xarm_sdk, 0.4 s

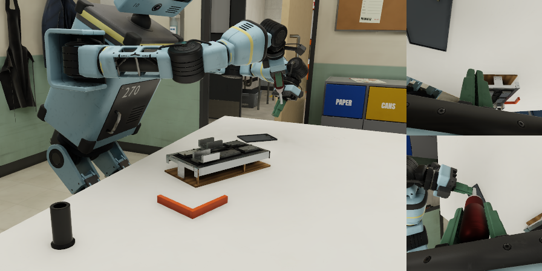R 581 166 285, 1 67 -75, 33 -70 -63, 33. L 550 319 130, -27 -45 -85, 75 -65 10, 2. Base. Camera 851 -1163 422, -37 89 -25, 92 39 2
right.set_servo_cartesian([581.2, 166.0, 285.1, -139.9, -13.1, 14.5])
right.set_gripper_position(255)
left.set_servo_cartesian([549.9, 319.2, 130.4, 173.1, 31.0, 45.7])
left.set_gripper_position(14)
base.move(0.0, 0.0, 0.0)

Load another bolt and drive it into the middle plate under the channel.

right.set_servo_cartesian([581.0, 165.2, 286.0, -139.6, -13.2, 14.4])
right.set_gripper_position(4)
left.set_servo_cartesian([572.4, 304.0, 147.5, 184.0, 37.0, 66.0])
left.set_gripper_position(0)
base.move(0.0, 0.1, 0.0)
